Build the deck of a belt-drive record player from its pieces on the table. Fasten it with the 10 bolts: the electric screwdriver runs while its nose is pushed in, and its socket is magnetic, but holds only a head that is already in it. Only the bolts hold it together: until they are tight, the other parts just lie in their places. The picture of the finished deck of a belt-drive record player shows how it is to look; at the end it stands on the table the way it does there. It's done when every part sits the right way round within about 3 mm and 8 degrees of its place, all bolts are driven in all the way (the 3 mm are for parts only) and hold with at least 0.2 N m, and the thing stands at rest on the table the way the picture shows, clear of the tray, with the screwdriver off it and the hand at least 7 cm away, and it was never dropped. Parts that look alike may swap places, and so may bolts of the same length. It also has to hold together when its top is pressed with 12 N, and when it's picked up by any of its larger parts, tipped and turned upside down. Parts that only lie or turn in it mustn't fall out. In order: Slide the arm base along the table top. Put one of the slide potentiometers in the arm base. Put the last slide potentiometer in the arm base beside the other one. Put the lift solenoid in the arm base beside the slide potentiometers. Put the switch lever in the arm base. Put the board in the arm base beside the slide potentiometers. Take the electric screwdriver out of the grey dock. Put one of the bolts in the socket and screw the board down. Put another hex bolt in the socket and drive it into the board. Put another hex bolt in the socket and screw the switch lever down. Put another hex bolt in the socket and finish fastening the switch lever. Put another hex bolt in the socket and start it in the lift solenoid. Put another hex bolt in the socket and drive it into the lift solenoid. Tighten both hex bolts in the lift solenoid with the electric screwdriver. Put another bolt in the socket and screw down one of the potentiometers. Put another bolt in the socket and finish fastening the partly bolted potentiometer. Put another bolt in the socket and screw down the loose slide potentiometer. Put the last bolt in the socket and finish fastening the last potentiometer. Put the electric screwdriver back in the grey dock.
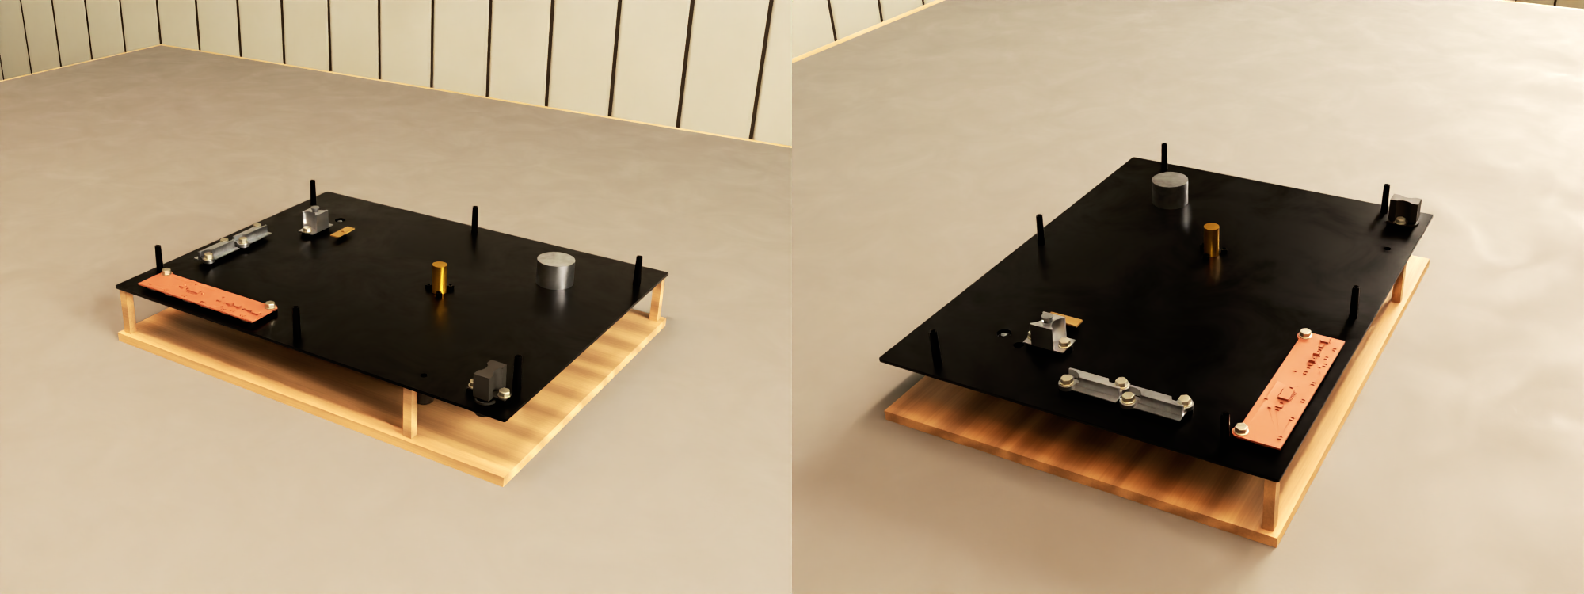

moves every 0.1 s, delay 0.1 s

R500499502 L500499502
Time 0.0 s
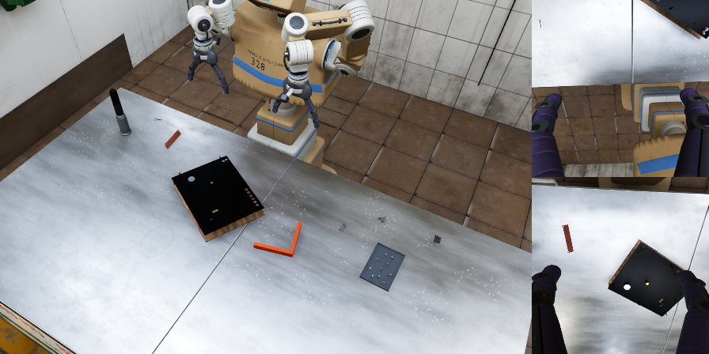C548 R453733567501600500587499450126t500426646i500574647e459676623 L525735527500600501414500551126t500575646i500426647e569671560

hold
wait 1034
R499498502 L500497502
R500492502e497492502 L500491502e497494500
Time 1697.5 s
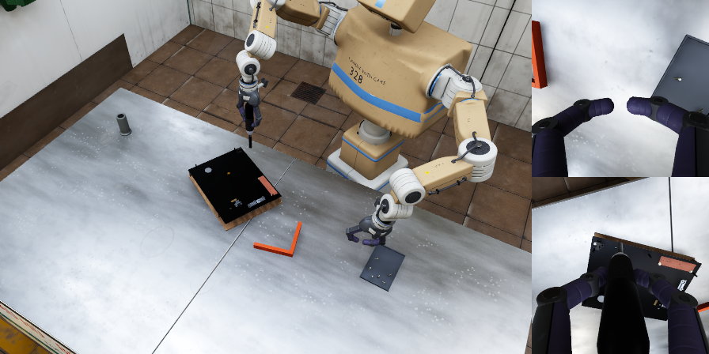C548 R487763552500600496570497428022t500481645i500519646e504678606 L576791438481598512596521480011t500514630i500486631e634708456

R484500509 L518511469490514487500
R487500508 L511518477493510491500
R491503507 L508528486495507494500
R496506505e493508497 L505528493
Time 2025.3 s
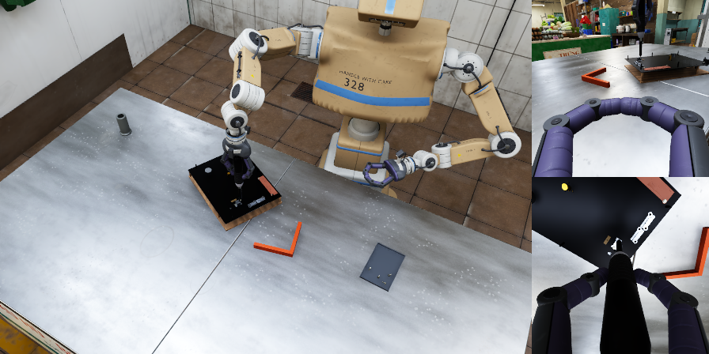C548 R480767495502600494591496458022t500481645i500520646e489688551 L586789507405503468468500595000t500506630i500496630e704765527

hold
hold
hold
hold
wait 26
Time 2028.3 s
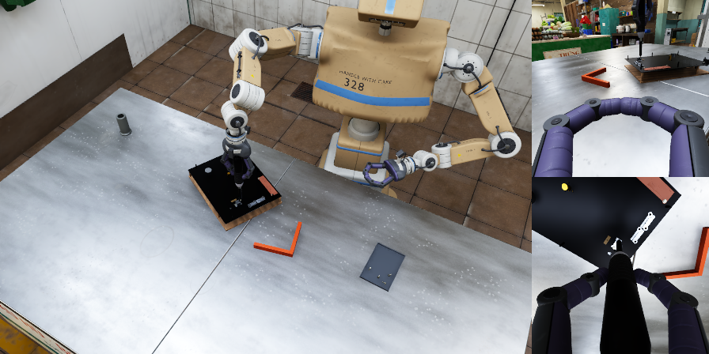C548 R480767495502600494591496458022t500481645i500520646e489688551 L586789507405503468468500595000t500506630i500496630e704765527

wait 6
R500500501
R500503500
R500504500
hold
hold
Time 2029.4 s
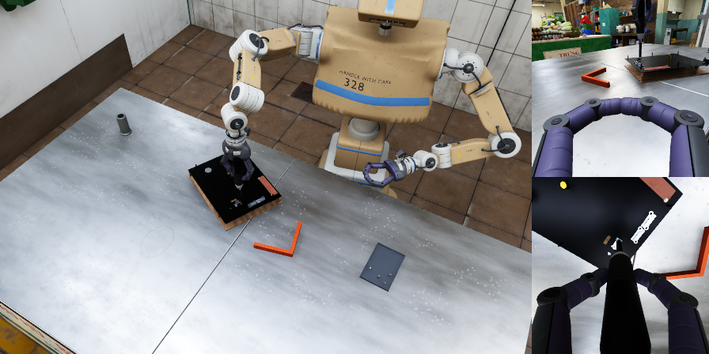C548 R480769494502600494591496458022t500481645i500520646e489689550 L586789507405503468468500595000t500506630i500496630e704765527

hold
hold
hold
hold
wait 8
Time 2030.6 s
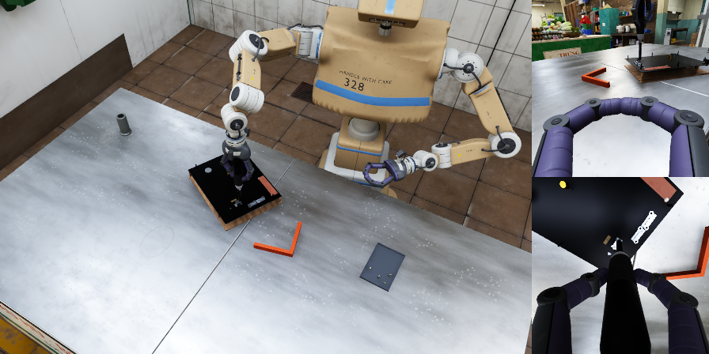C548 R480769494502600494591496458022t500481645i500520646e489689550 L586789507405503468468500595000t500506630i500496630e704765527

hold
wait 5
R502498502
hold
R502497502
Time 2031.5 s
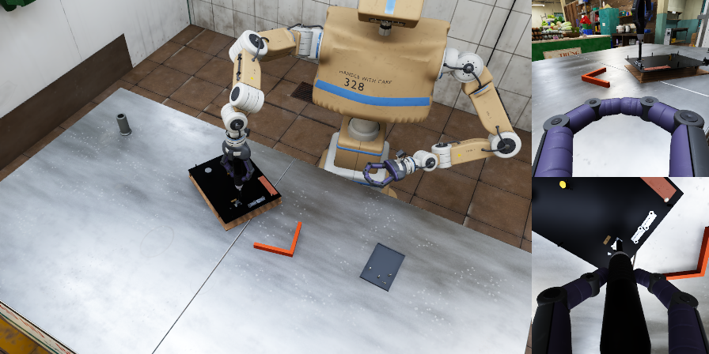C548 R480769494502600494591496458022t500481645i500520646e489689550 L586789507405503468468500595000t500506630i500496630e704765527

hold
hold
hold
hold
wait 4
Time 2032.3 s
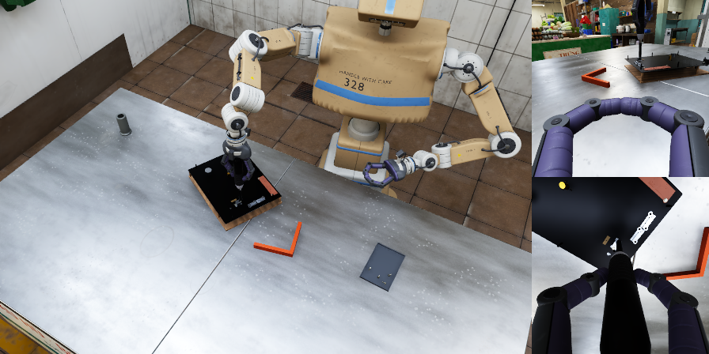C548 R480769494502600494591496458022t500481645i500520646e489689550 L586789507405503468468500595000t500506630i500496630e704765527

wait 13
R500498502
R500499502
R500500502
R501500502
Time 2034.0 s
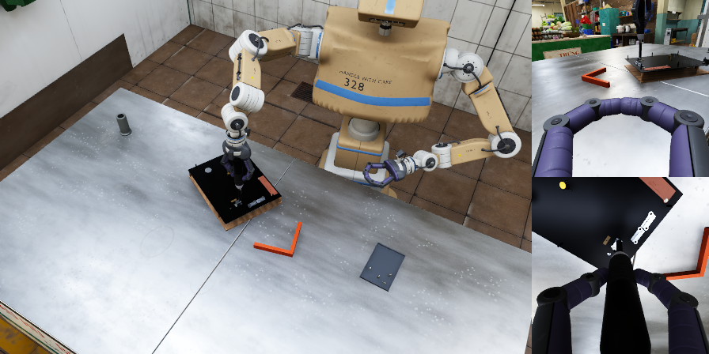C548 R480769494502600494591496458022t500481645i500520646e488689550 L586789507405503468468500595000t500506630i500496630e704765527

R501500502
R500500501
hold
R500500501
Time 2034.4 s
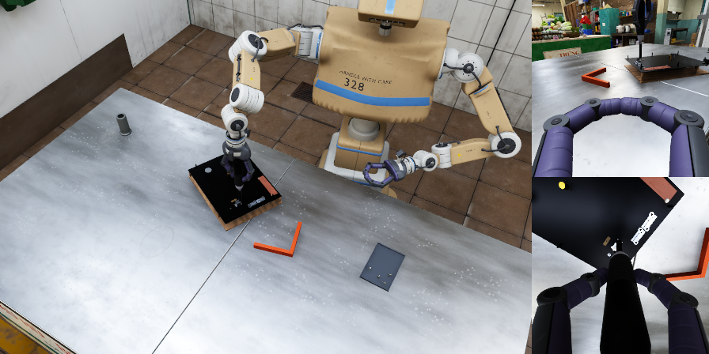C548 R480770494502600494591496458022t500481645i500520646e488690550 L586789507405503468468500595000t500506630i500496630e704765527

R501500501
R501501501
R501500501
R500500501
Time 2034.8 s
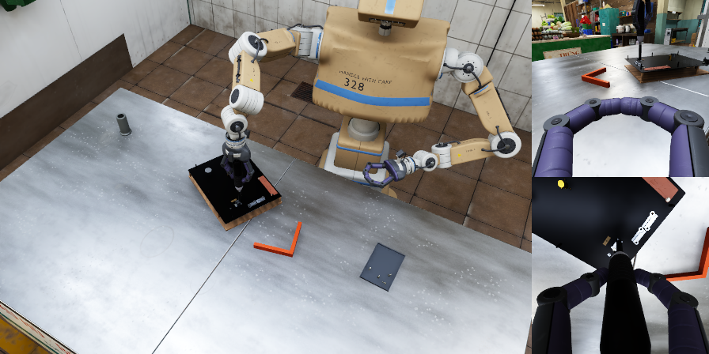C548 R480772494502600494591496458022t500481645i500520646e488690550 L586789507405503468468500595000t500506630i500496630e704765527

R501501501
hold
R500498502
R500498502
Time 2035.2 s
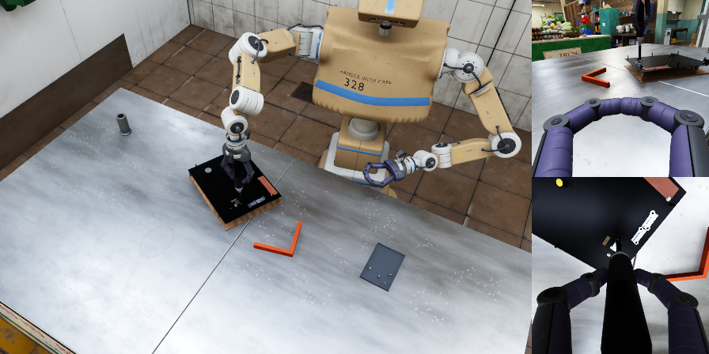C548 R480772494502600494591496458022t500481645i500520646e488691550 L586789507405503468468500595000t500506630i500496630e704765527

hold
hold
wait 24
R501499502
R502499503
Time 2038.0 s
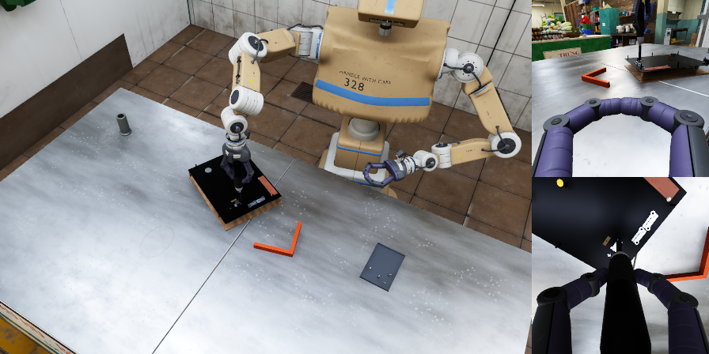C548 R480772494502600494591496458022t500481645i500520646e488691550 L586789507405503468468500595000t500506630i500496630e704765527

hold
R501500502
R501500501
hold
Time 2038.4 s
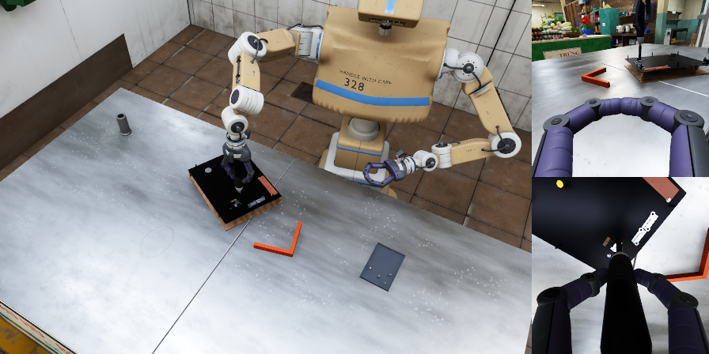C548 R480772494501600494591496458022t500481645i500520646e488691550 L586789507405503468468500595000t500506630i500496630e704765527

hold
R500500501
hold
hold
hold
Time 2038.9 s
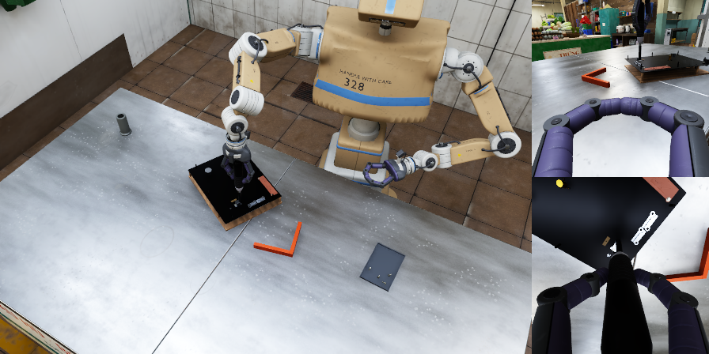C548 R480772494502600494591496458022t500482645i500520646e488691550 L586789507405503468468500595000t500506630i500496630e704765527

hold
hold
hold
hold
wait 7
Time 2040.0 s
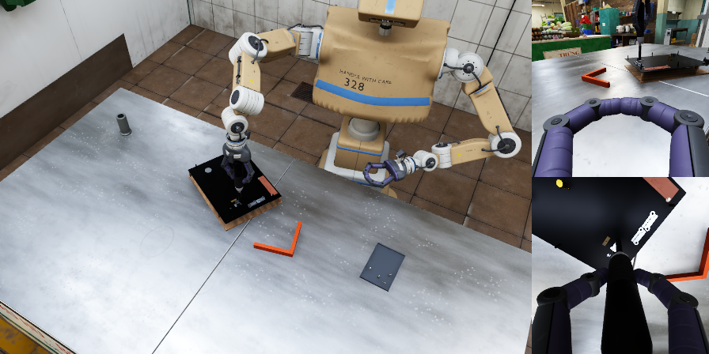C548 R480772494502600494591496458022t500482645i500520646e488691550 L586789507405503468468500595000t500506630i500496630e704765527

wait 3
R501499502
hold
R501499503
hold
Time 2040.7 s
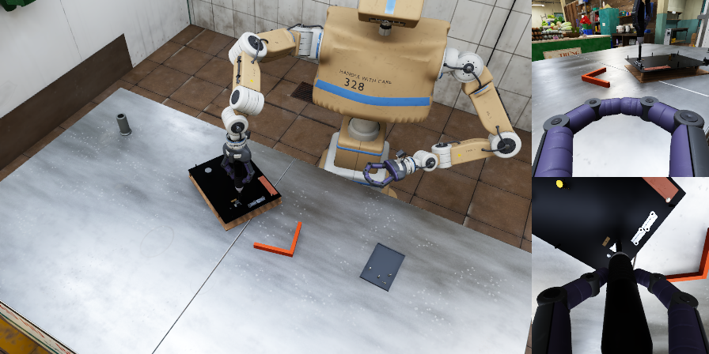C548 R480772494501600494591496458022t500482645i500520646e488691550 L586789507405503468468500595000t500506630i500496630e704765527

R501499502
R501499501
hold
hold
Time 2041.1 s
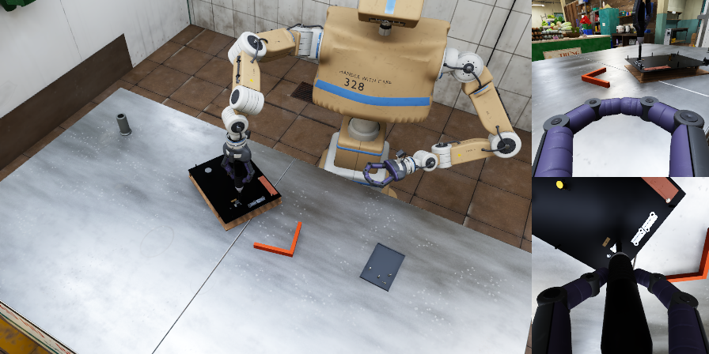C548 R480772494501600494591496458022t500481645i500520646e488691550 L586789507405503468468500595000t500506630i500496630e704765527

hold
hold
hold
hold
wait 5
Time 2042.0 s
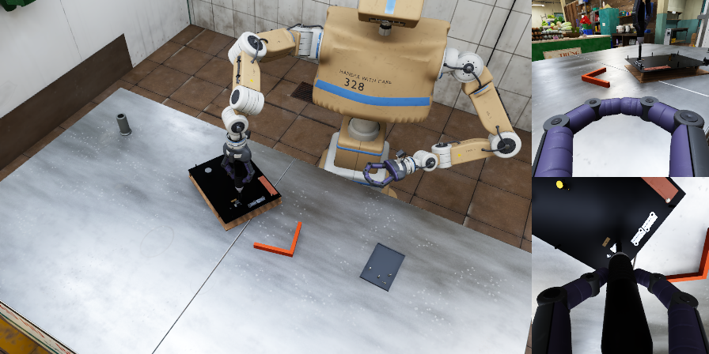C548 R480772494501600494591496458022t500481645i500520646e488691550 L586789507405503468468500595000t500506630i500496630e704765527

hold
hold
hold
hold
hold
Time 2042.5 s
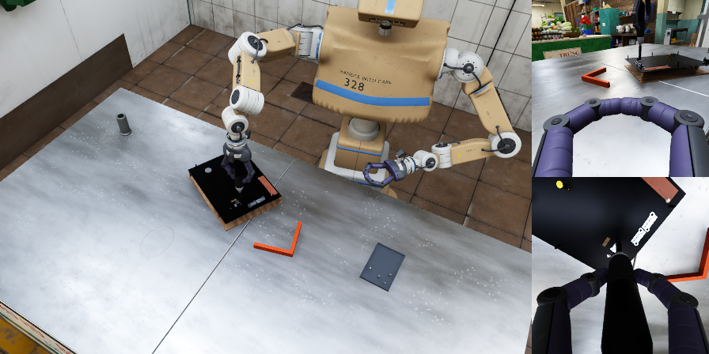C548 R480772494501600494591496458022t500481645i500520646e488691550 L586789507405503468468500595000t500506630i500496630e704765527

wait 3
R501499501
hold
R501499501
hold
hold
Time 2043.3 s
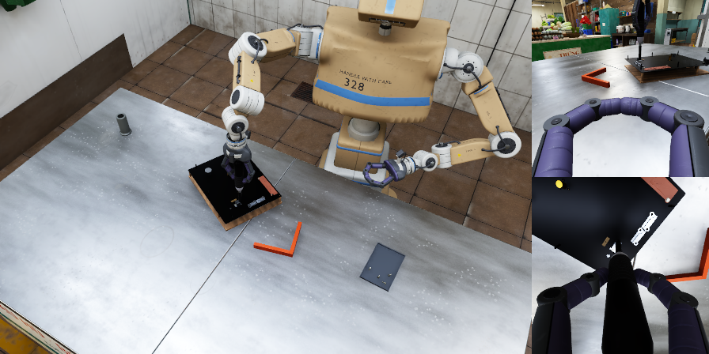C548 R480772494501600494591496458022t500481645i500520646e488691550 L586789507405503468468500595000t500506630i500496630e704765527

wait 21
R501499502
R501499503
R501500503
hold
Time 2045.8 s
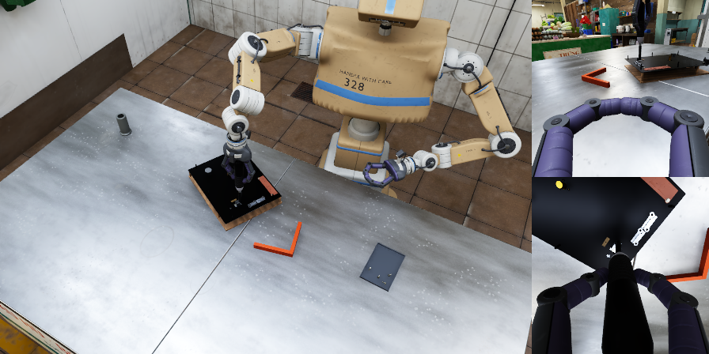C548 R480772494501600494591496458022t500482645i500520646e488691550 L586789507405503468468500595000t500506630i500496630e704765527

R500500501
hold
hold
Rt500527487
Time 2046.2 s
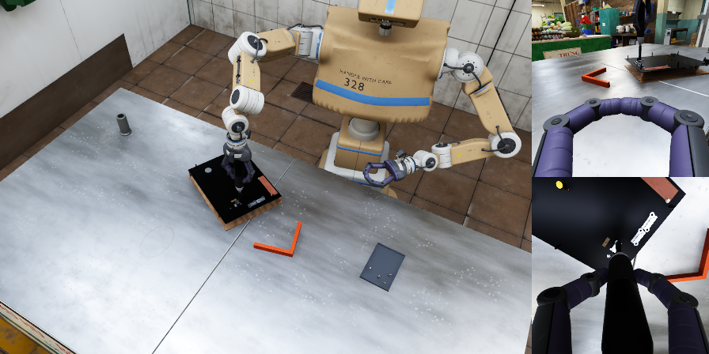C548 R480772494501600494591496458022t500481645i500520646e488691550 L586789507405503468468500595000t500506630i500496630e704765527

hold
hold
hold
hold
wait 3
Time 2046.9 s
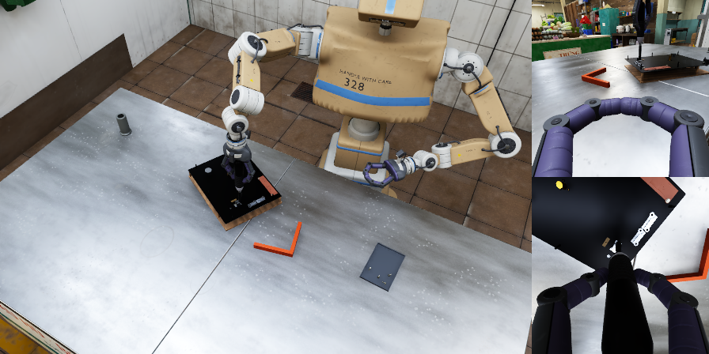C548 R480772494501600494591496458022t500481645i500520646e488691550 L586789507405503468468500595000t500506630i500496630e704765527

hold
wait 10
R501500502
R501500503
hold
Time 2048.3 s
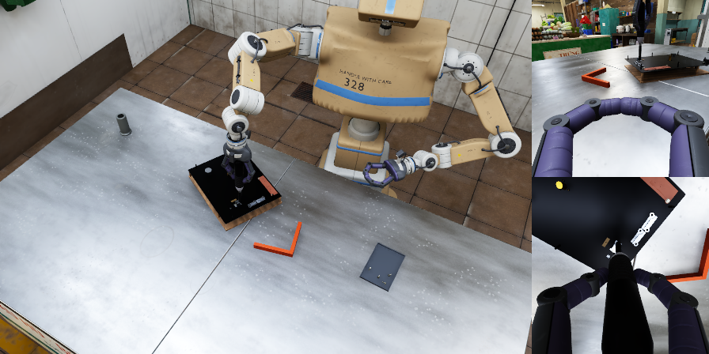C548 R480772495501600494591496458022t500481645i500520646e487691551 L586789507405503468468500595000t500506630i500496630e704765527

hold
R500500501
hold
hold
hold
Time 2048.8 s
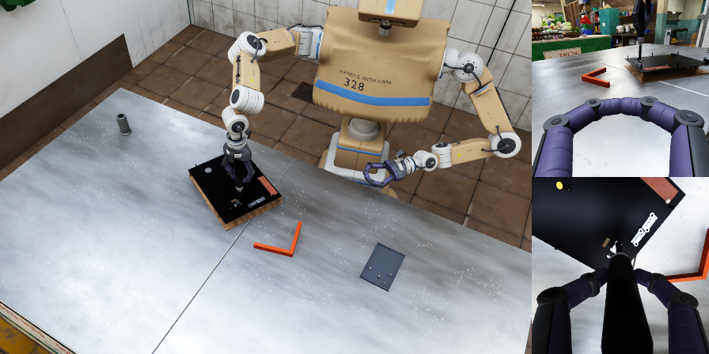C548 R480772495502600494591496458022t500481645i500520646e487691551 L586789507405503468468500595000t500506630i500496630e704765527

hold
hold
hold
hold
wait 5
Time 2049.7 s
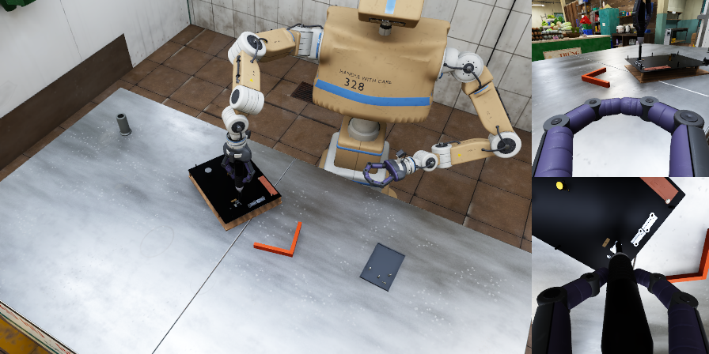C548 R480772495502600494591496458022t500481645i500520646e487691551 L586789507405503468468500595000t500506630i500496630e704765527

hold
hold
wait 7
R500502502
R500506502
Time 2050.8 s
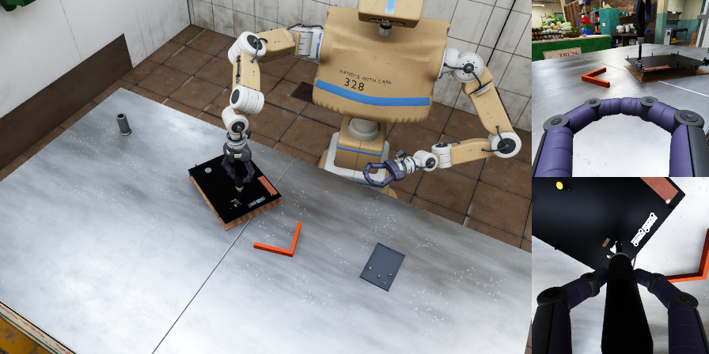C548 R480772495502600494591496458022t500482645i500520646e487691551 L586789507405503468468500595000t500506630i500496630e704765527

R501507501
R501507501
R500507502
R499508502
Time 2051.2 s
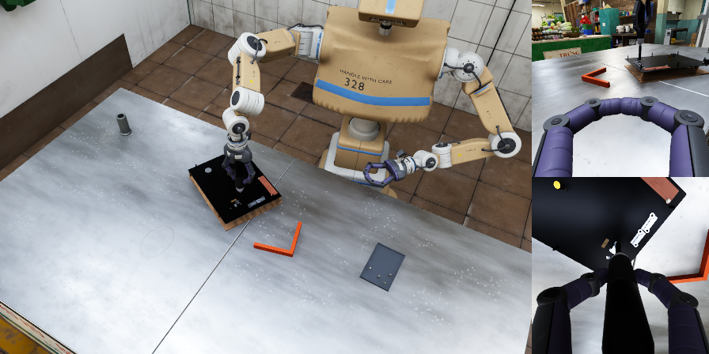C548 R480773495501600494591496458022t500482645i500520646e487691550 L587789507405503468468500595000t500506630i500496630e704765527

R499508502
R499508502t500527487
R499509502
hold
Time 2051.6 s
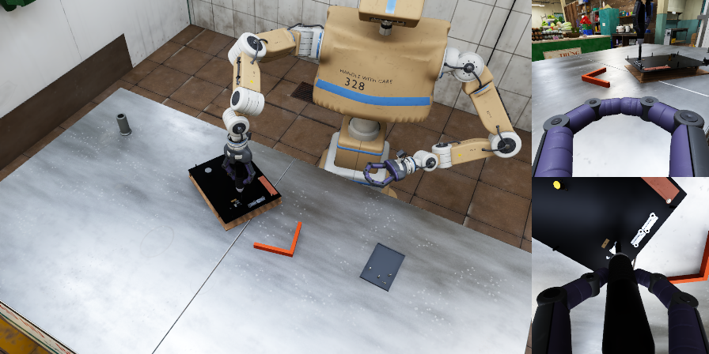C548 R480774495501600494591496458022t500482645i500520646e487692550 L587789507405503468468500595000t500506630i500496630e704765527

hold
hold
hold
hold
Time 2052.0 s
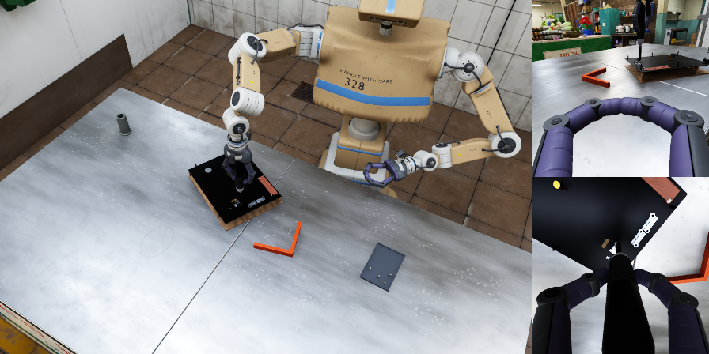C548 R480774495501600494591496458022t500482645i500520646e487692550 L587789507405503468468500595000t500506630i500496630e704765527

hold
hold
R499508502
hold
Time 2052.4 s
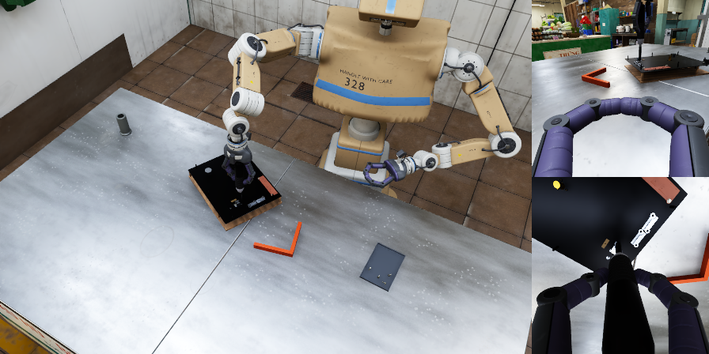C548 R480774494501600494591496458022t500482645i500520646e487692550 L587789507405503468468500595000t500506630i500496630e704765527

R500508502
R500509502
hold
R499508502
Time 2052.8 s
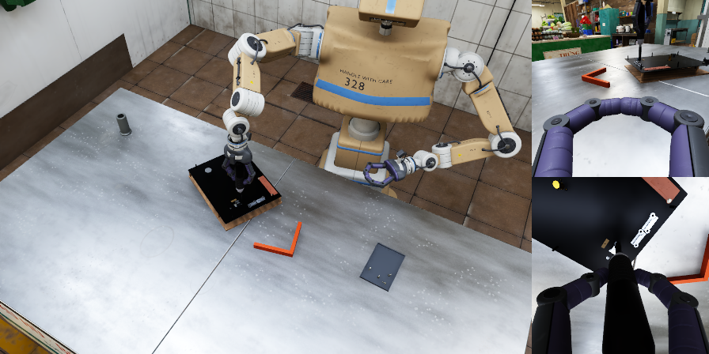C548 R481774494501600494591496458022t500482645i500520646e487692550 L587789507405503468468500595000t500506630i500496630e704765527

hold
hold
R499509502
hold
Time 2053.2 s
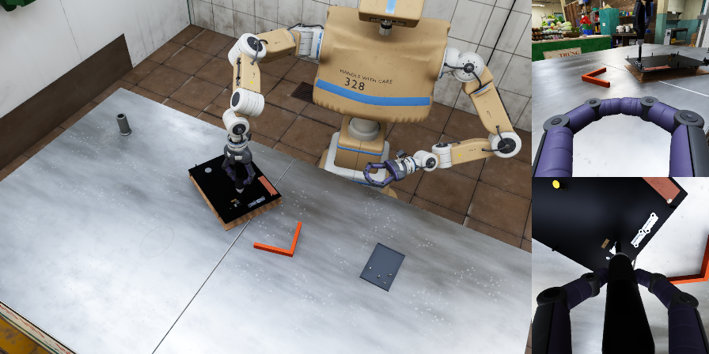C548 R480774494501600494591496458022t500482645i500520646e487692550 L587789507405503468468500595000t500506630i500496630e704765527

hold
hold
hold
hold
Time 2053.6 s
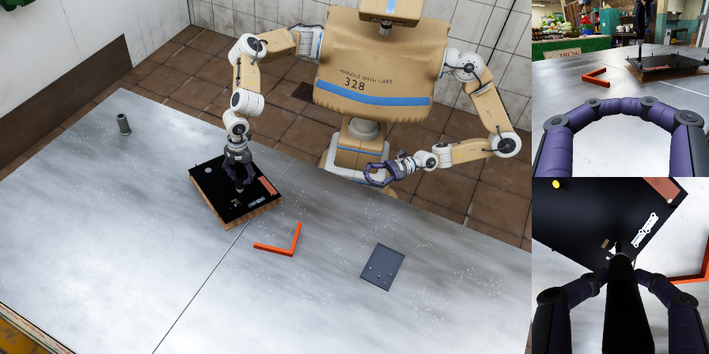C548 R480774494501600494591496458022t500482645i500520646e487692550 L587789507405503468468500595000t500506630i500496630e704765527

hold
hold
R500509502
hold
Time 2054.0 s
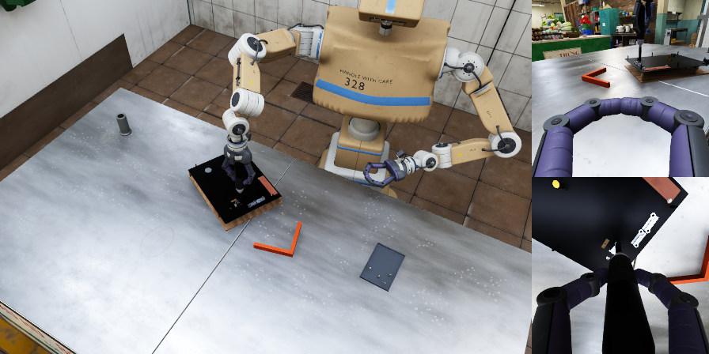C548 R480774494501600494591496458022t500482645i500520646e487692550 L587789507405503468468500595000t500506630i500496630e704765527

hold
hold
hold
hold
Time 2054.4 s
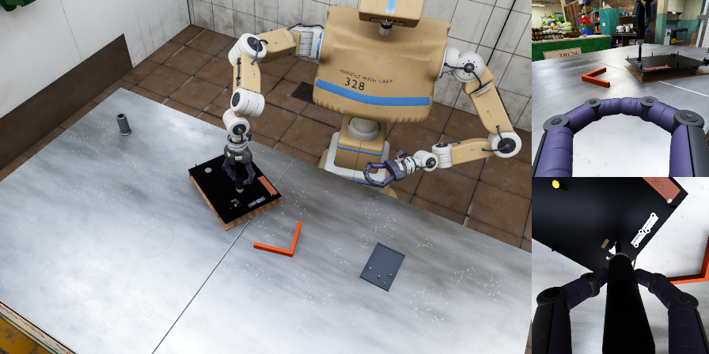C548 R480774494501600494591496458022t500482645i500520646e487692550 L587789507405503468468500595000t500506630i500496630e704765527

hold
hold
R499508502
hold
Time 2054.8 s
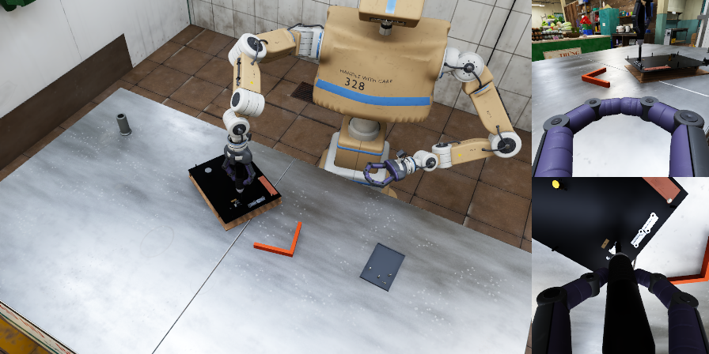C548 R480774494501600494591496458022t500482645i500520646e487692550 L587789507405503468468500595000t500506630i500496630e704765527

hold
hold
hold
Re493532494
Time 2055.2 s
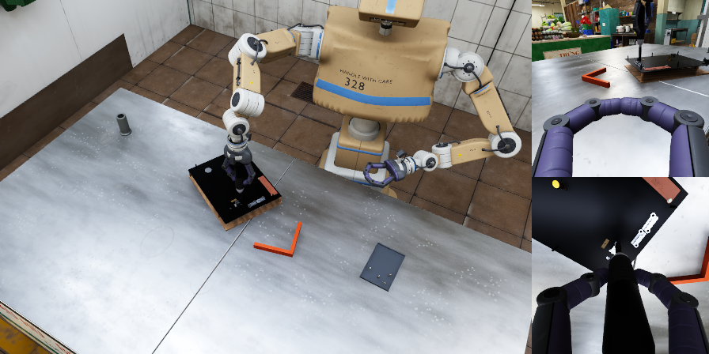C548 R480774494501600494591496458022t500482645i500520646e487692550 L587789507405503468468500595000t500506630i500496630e704765527

hold
hold
R499508505
hold
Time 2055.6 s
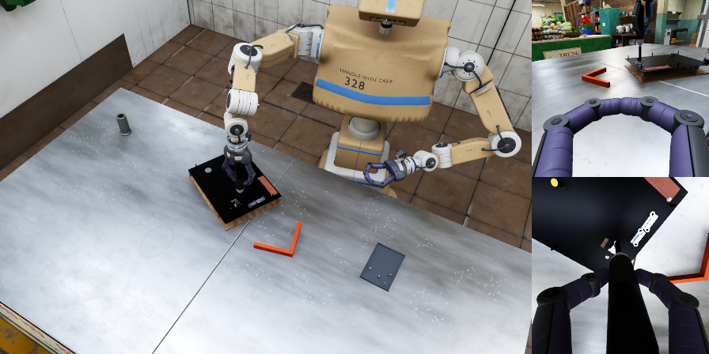C548 R480775494501600493591496458022t500483644i500521646e485699549 L587789507405503468468500595000t500506630i500496630e704765527

hold
hold
hold
hold
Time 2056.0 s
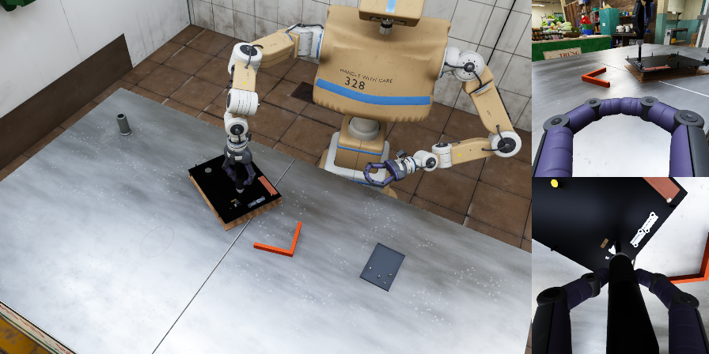C548 R480775494502600493591496458022t500482644i500521646e485699549 L587789507405503468468500595000t500506630i500496630e704765527

hold
hold
hold
hold
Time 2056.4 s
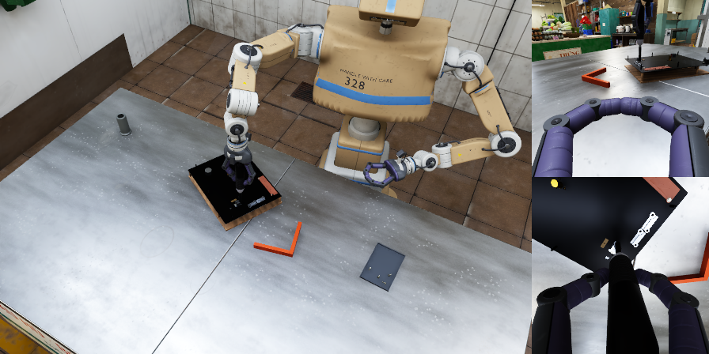C548 R481775494502600493591496458022t500482644i500521646e485699549 L587789507405503468468500595000t500506630i500496630e704765527

R499505503
R499499502
R501496501502500501500
R506497498504500505500
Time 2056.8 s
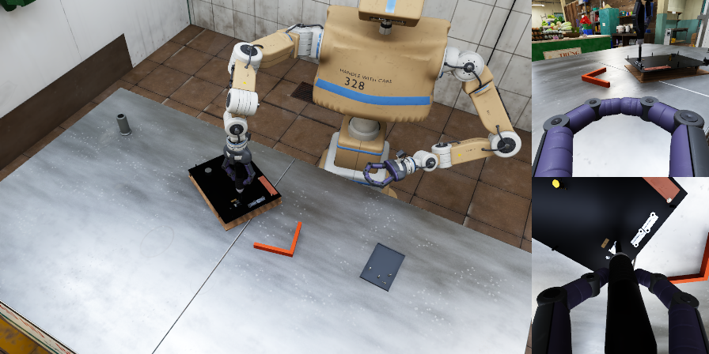C548 R480774494501600494591496458022t500482644i500521646e487698548 L586789507405503468468500595000t500506630i500496630e704765527

R508498498504500506500
R506497500
R501495503500500500500
R497493504498500498500t500527486e496493506
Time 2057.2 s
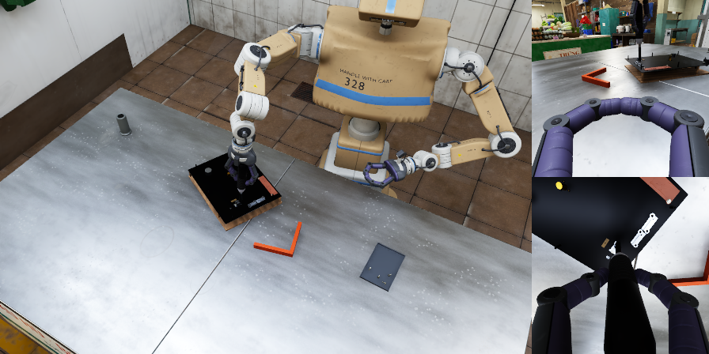C548 R482773493497600498591502458022t500482645i500520646e491696546 L586789507405503468468500595000t500506630i500496630e704765527

R496492505497500496500
R496493506497500496500
R497495504498500497500
hold
